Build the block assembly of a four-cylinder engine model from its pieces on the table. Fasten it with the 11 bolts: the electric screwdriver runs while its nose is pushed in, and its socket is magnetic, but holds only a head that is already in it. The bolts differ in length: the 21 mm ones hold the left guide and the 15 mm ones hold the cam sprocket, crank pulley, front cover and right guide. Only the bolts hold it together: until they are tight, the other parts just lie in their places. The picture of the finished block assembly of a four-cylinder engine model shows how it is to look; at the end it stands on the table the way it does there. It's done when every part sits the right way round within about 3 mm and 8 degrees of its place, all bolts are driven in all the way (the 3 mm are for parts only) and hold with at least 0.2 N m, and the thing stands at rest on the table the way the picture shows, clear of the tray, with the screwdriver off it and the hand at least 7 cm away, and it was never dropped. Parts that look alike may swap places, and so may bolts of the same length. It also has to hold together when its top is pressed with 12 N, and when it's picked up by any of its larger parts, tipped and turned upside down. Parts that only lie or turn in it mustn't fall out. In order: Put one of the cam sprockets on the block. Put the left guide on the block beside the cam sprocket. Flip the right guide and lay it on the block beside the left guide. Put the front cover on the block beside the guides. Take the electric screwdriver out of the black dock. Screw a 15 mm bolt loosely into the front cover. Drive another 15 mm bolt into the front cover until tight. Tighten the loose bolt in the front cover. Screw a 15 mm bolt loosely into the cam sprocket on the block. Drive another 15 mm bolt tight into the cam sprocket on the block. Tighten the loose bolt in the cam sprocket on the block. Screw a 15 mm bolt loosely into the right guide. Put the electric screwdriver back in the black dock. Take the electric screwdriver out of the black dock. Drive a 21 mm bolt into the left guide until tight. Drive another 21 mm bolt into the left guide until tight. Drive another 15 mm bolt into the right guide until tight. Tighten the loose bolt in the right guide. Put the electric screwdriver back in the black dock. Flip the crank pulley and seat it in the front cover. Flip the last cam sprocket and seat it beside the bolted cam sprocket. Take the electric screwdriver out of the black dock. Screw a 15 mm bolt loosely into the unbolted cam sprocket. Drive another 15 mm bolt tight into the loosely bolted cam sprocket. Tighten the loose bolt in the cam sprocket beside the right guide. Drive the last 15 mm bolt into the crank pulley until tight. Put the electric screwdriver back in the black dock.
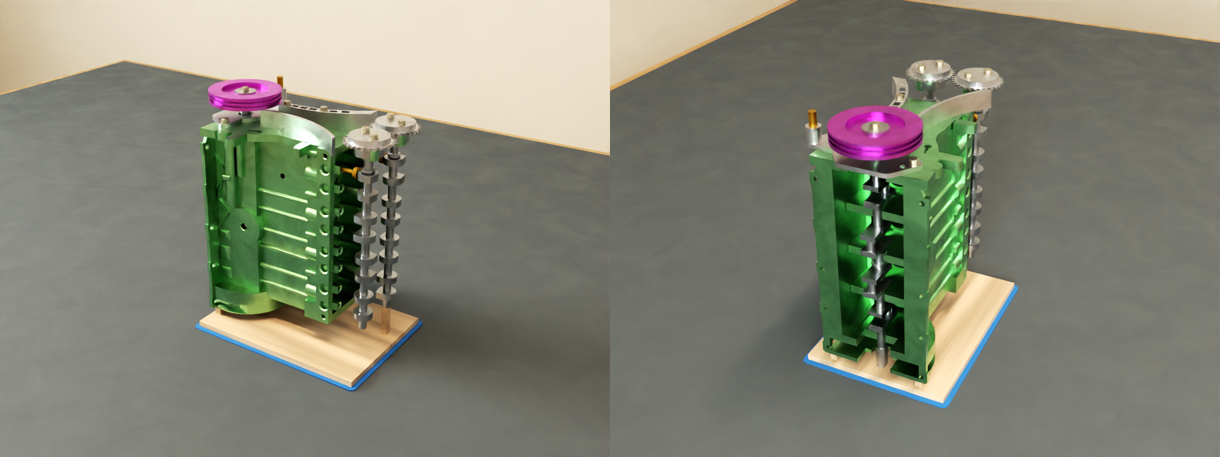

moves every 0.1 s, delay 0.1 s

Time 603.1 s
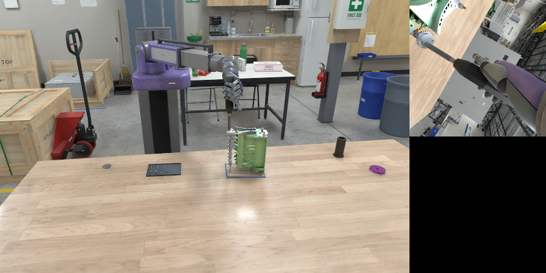C525 R515582506435530430575511435000t565596579i521542587m505533580r489529574l472536570e510560577

hold
hold
hold
hold
hold
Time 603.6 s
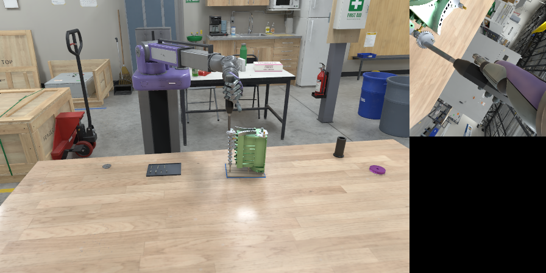C525 R515582506435530430575511435000t565596579i521542587m505533580r489529574l472536570e510560577

hold
R499501501
hold
hold
hold
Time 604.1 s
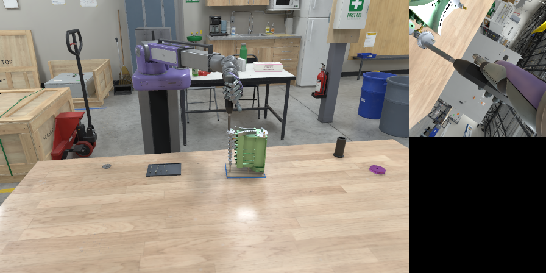C525 R515582506435530430575511435000t565596579i521542587m505533580r489529574l472536570e510560577

hold
R499501500
hold
hold
R499502501
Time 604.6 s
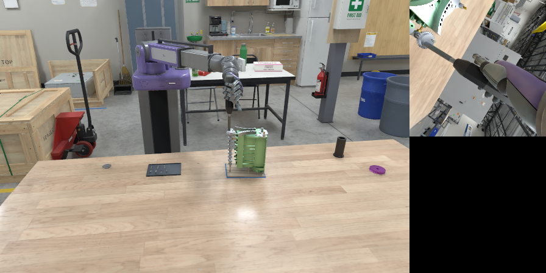C525 R515582506435530430575511435000t565596579i521542587m505533580r489529574l472536570e510560577

hold
hold
R499502501
hold
hold
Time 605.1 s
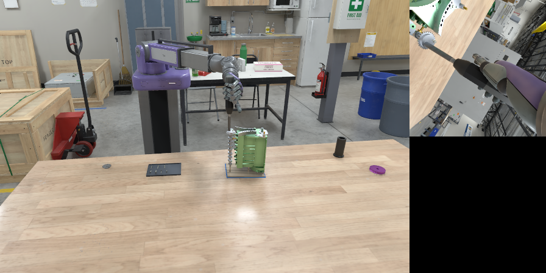C525 R515583506435530430575511435000t565596579i521542587m505533580r489529574l472536570e510561577

R499502500
hold
hold
hold
Rr500499495
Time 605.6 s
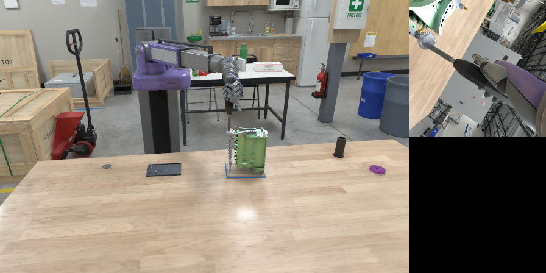C525 R515583506436530430576511435000t565596579i521543587m505534581r489530575l472536571e510561577

hold
Rm500499494
hold
hold
R499500501
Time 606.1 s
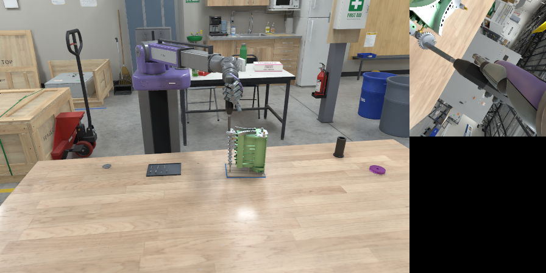C525 R515583506435531430575511435000t565596579i521542587m505533580r489529574l472536570e510561577

R498498501
R498497501
R499496500
R499495500
R499494500
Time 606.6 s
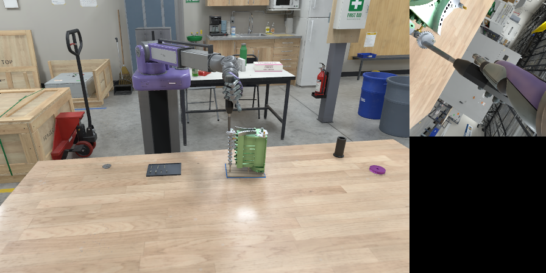C525 R515582505435530430575511435000t565596579i521542587m505533580r489529574l472536571e510560577

R499492501
R498491502
R498491502
R499492502
R499493501
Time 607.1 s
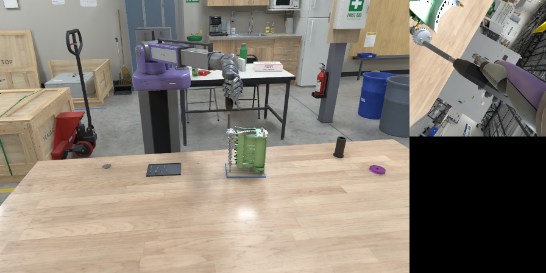C525 R514579506435530430575511435000t565596579i521542587m505533580r489529574l472536571e510558577

R499495501
R499496501
hold
hold
hold
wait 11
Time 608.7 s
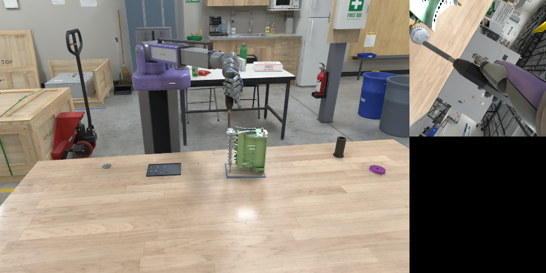C525 R515578506435530430575511435000t565596579i521542587m505533580r489529574l472536571e510557577

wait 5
R502493499
R505488498
R508489496
R508495495
R506503496
R502508499
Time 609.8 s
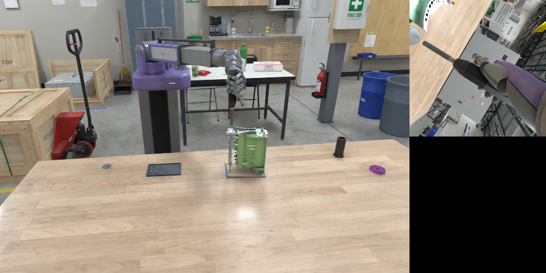C525 R518575503435530430575511435000t565596579i521542587m505533580r489529574l472536571e513555575

R499506501
R498502501
hold
hold
hold
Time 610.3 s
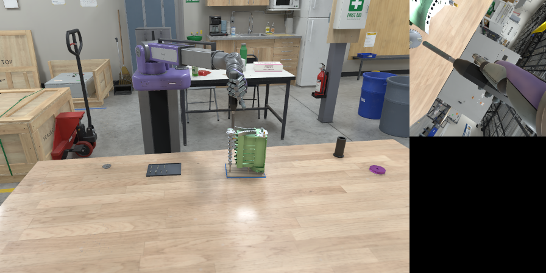C525 R518578503435530430575511435000t565596579i521542587m505533580r489529574l472536571e513557575

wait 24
R499499502
R500500504
R500500504
R499500502
R498500501
R498500501
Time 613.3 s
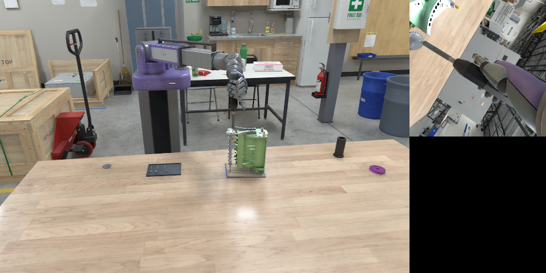C525 R518579504435530430575511435000t565596579i521542587m505533580r489529574l472536571e513558575

hold
R499499501
R499499501
R499500501
hold
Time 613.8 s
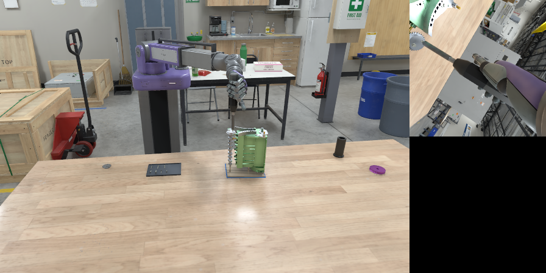C525 R518580504435530430575511435000t565596579i521542587m505533580r489529574l472536571e513559575

R499499501
R499499501
R499500501
R499498501
hold
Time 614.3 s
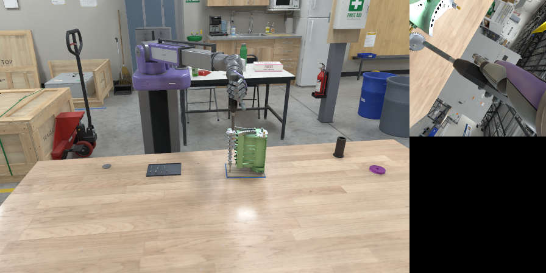C525 R518580504435530430575511435000t565596579i521542587m505533580r489529574l472536571e513559575

hold
hold
hold
hold
hold
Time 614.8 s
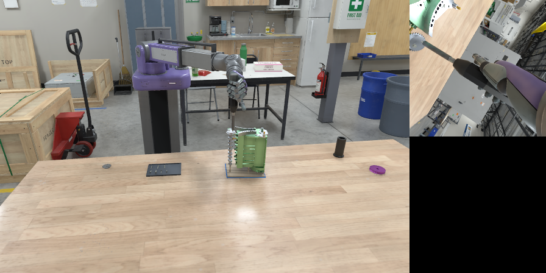C525 R518580504435530430575511435000t565596579i521542587m505533580r489529574l472536571e513559575

hold
hold
hold
R499499501500501500500
R498500502
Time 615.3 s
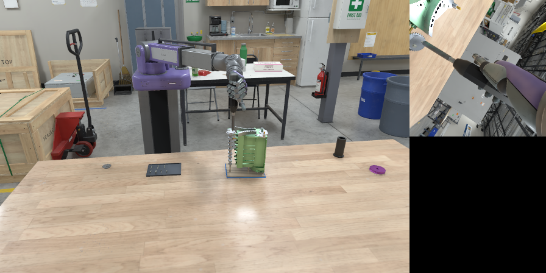C525 R518580504435530430575511435000t565596579i521542587m505533580r489529574l472536571e513559575

hold
R498501501
hold
R499501500
R499501500
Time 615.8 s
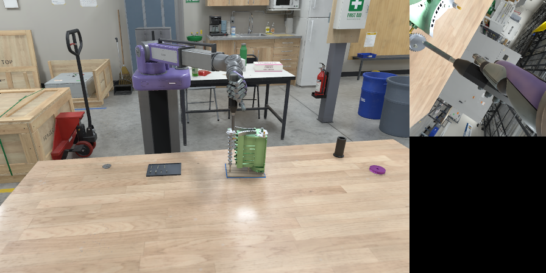C525 R518580504435530431575511434000t565596579i521542587m505533580r489529574l472536570e514559575

hold
R499501500500500500500
hold
R498501501
hold
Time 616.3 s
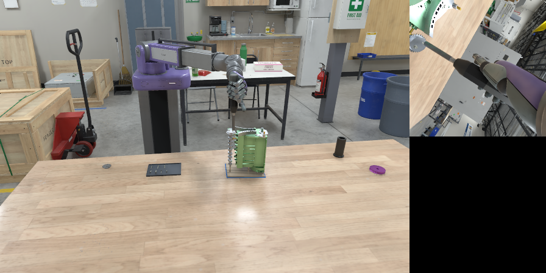C525 R518581504435531431575511434000t565597579i521542587m505533580r489529574l472536570e514559575

hold
hold
hold
R500501501
hold
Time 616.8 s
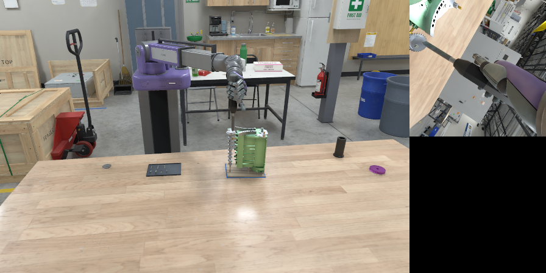C525 R518581504435530431575511434000t565597579i521542587m505533580r489529574l472536570e513560575

hold
hold
hold
hold
R500501502
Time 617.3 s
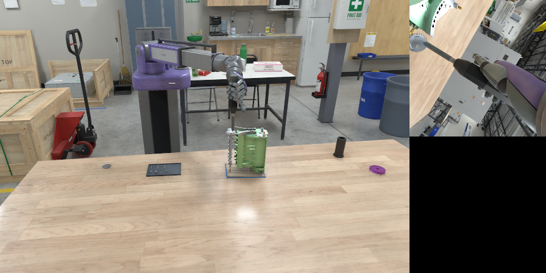C525 R518581504435530431575511434000t565597579i521542587m505533580r489529574l472536570e514560575

hold
R499501501
R499501501
R499502501
hold
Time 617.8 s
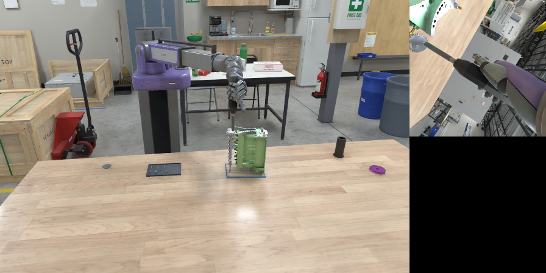C525 R518581504435530431575511434000t565597579i521542587m505533580r489529574l472536570e514560575

hold
hold
hold
R499500501
hold
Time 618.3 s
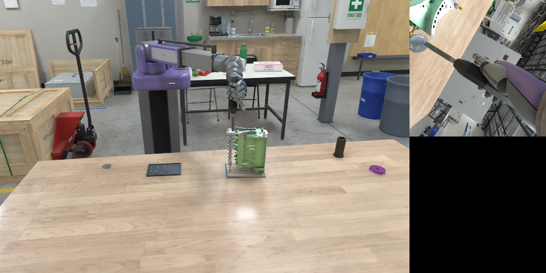C525 R518582504435530431575511434000t565597579i521542587m505533580r489529574l472536570e514560575

hold
hold
hold
hold
hold
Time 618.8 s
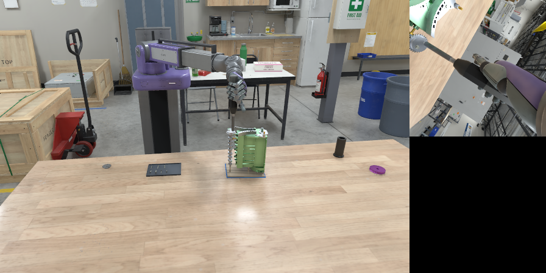C525 R518581504435530431575511434000t565597579i521542587m505533580r489529574l472536570e513560575

hold
hold
hold
R499501501
hold
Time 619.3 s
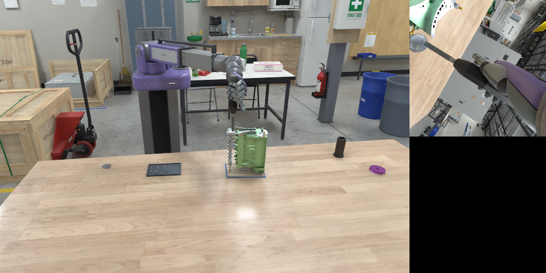C525 R518581504435530431575511434000t565597579i521542587m505533580r489529574l472536570e513560575

R499502501
hold
hold
hold
hold
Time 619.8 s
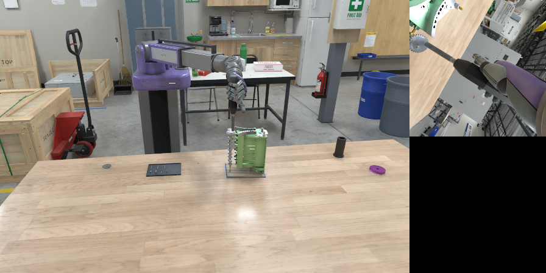C525 R518582504435530431575511434000t565597579i521542587m505533580r489529574l472536570e513560575

R500502501
hold
R499502501
R499503501
hold
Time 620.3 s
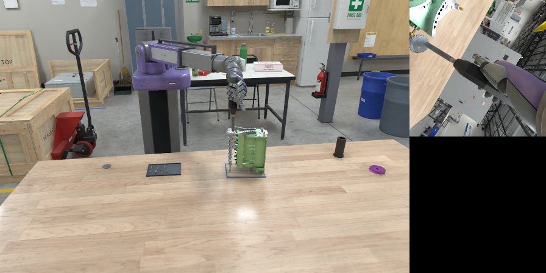C525 R518582504435530431575511434000t565597579i521542587m505533580r489529574l472536570e514560575

hold
R499502501
hold
R499502501
Ri500498495
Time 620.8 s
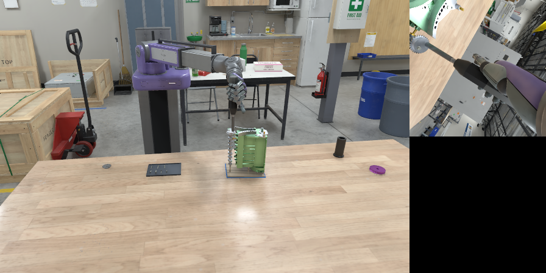C525 R518582504435530431575511434000t565597579i521542587m505533580r489529574l472536570e513561575

hold
hold
hold
hold
hold
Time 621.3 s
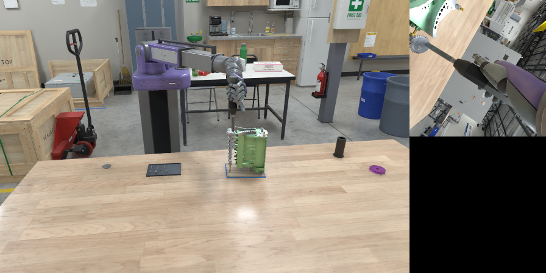C525 R518583504435530431575511434000t565597579i521542587m505533580r489529574l472536570e513561575

hold
hold
hold
hold
hold
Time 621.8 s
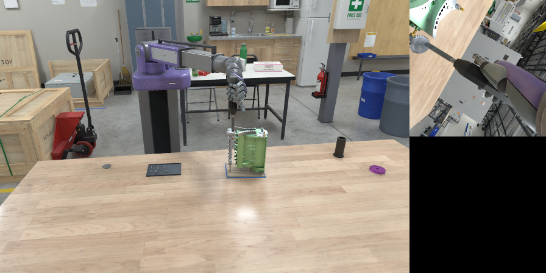C525 R518583504435530431575511434000t565597579i521542587m505533580r489529574l472536570e513561575

hold
hold
hold
hold
hold
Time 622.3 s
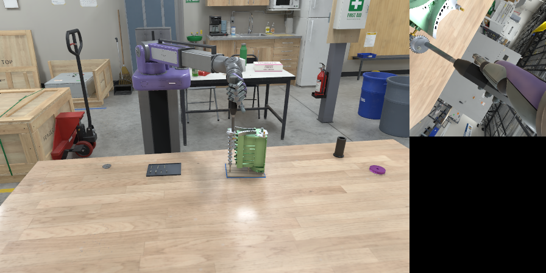C525 R518583504435530430575511434000t565596579i521542587m505533580r489529574l472536571e513561575

hold
hold
hold
hold
hold
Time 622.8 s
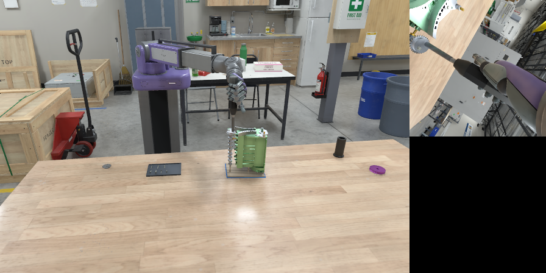C525 R518583504435530431575511434000t565596579i521542587m505533580r489529574l472536571e513561575

hold
hold
R499500501
R499498501
R498497501
R498495501
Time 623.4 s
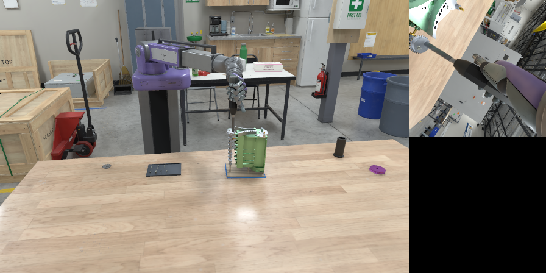C525 R518582504435530431575511434000t565596579i521542587m505533580r489529574l472536571e513560575

R499494501
R499492502
R499491502
R499492501
R499492501
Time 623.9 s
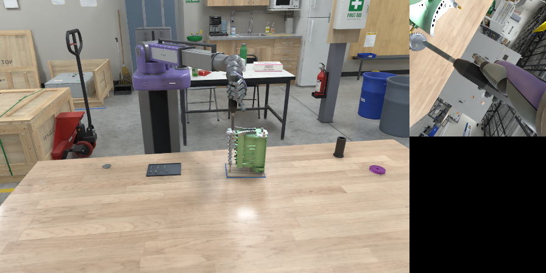C525 R518580504435530430575511434000t565596579i521542587m505533580r489529575l472536571e513558576

R499492501
R499493501
R499494501
hold
hold
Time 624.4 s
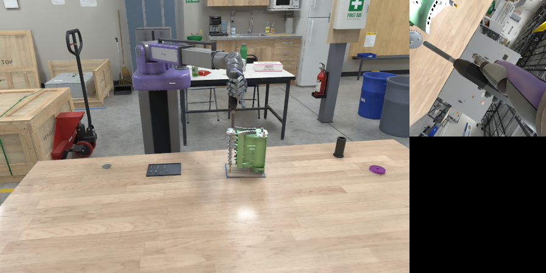C525 R518578504435530430575511434000t565596579i521542587m505533580r489529575l472536571e513557576

hold
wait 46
R495493502500501498500
R489489503500502497500
R479488505501505494500
R469491506502508492500
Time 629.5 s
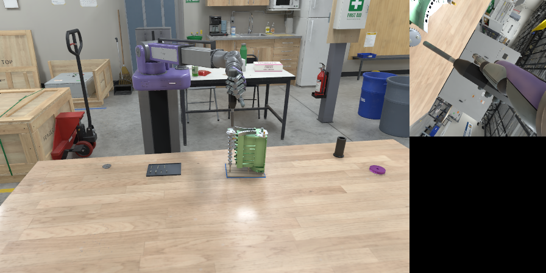C525 R515575504434531432574509433000t565596579i521542587m505533580r489529575l472536571e511554576

R460499508504510491500
R453508510505512491500
R453516512506514493500
R455520513507514495500
R457525513508514498500
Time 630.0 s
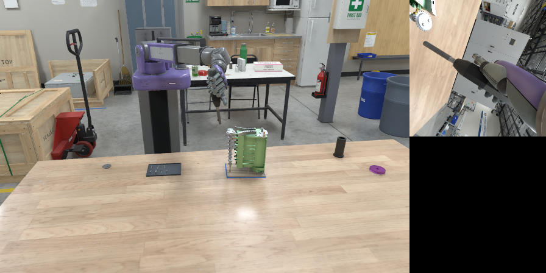C525 R495580509427544448560505420000t565596579i521542587m505533580r489529575l472536571e497554577

R458527513508514500500
R459529513508514502500
R460530514508513504500
R460531514507513505500
R460532514505514506500
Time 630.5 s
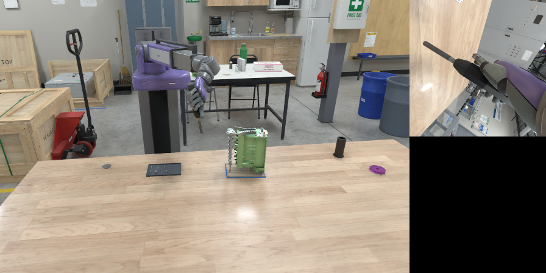C525 R474595516417547471541517410000t565596579i521542587m505533580r489529574l472536571e489564576

R459533513504514506500
R459533511503514506500
R459532510500514506500
R461532511498514506500
R464529510497512505500
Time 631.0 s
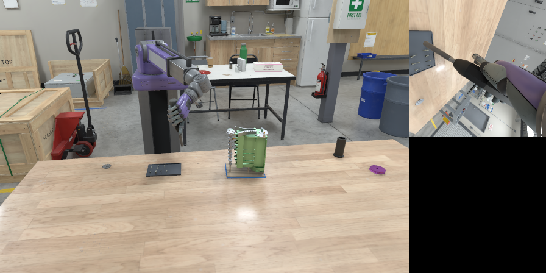C525 R455610522408539492519523405000t565596579i521542587m505533580r489529574l472536571e482577574

R468526508495510503500
R473523505495509501500
R478520504495507500500
R485516503496505500500
R490513503497503500500
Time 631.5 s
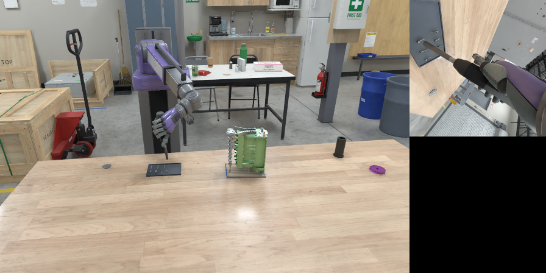C525 R439624526406534505500516401000t565596579i521542587m505533580r489529574l472536571e474594573

R495507502
hold
hold
hold
hold
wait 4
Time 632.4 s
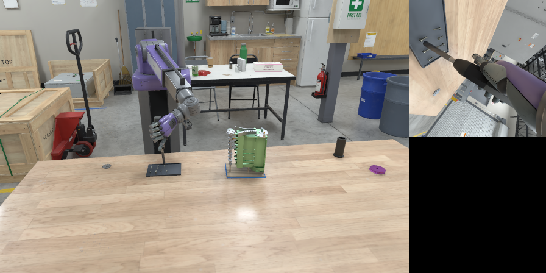C525 R438627527406534507498514401000t565596579i521542587m505533580r489529574l472536571e474596573

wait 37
R499500501
R500502501
R500504500
R499504500
R498503500
R498503500500500498500
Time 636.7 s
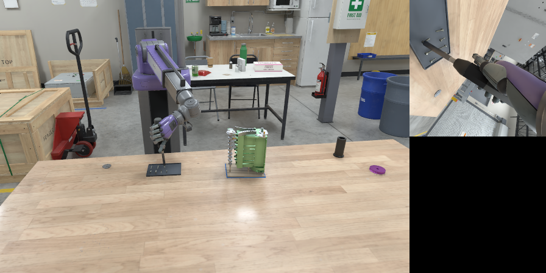C525 R438629527406534507498514401000t565596579i521542587m505533580r489529574l472536571e474598572

R498502500
hold
hold
hold
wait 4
R501499499
